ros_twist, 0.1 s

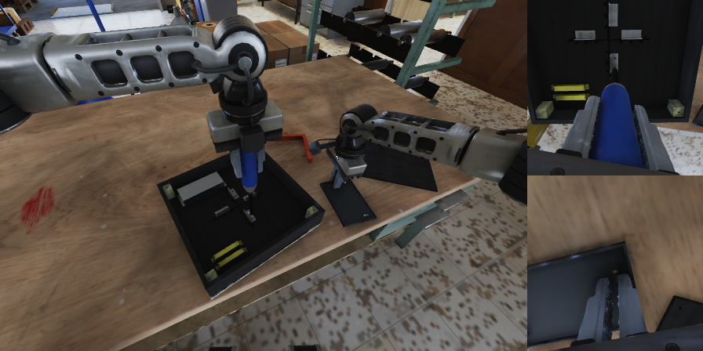R 529 -215 782, 0 0 -100, 97 22 0, 8. L 414 24 966, 0 0 -100, 33 -94 0, 31. Base. Head -1 48. Camera 119 -1 1273, 67 -1 -75, -1 -100 0

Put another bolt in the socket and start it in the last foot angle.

right_twist: {linear: {x: -0.003, y: -0.007, z: -0.016}, angular: {x: 0.00, y: 0.00, z: 0.00}}
right_gripper: {position: 0.009}
left_twist: {linear: {x: -0.001, y: -0.005, z: -0.031}, angular: {x: 0.00, y: 0.00, z: 0.00}}
left_gripper: {position: 0.000}
cmd_vel: {linear: {x: 0.000, y: 0.000}, angular: {z: 0.00}}
head: {pan: 0.00, tilt: 0.00}
